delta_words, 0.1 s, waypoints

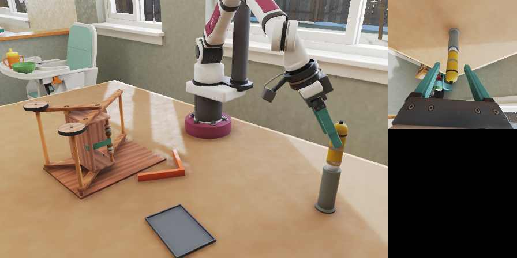R 300 306 673, 50 86 -3, 6 0 100, 62. Camera 1261, 0 40 92, 100 0 0

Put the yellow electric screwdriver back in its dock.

R left 14 up 16 away 1 tipaway 0
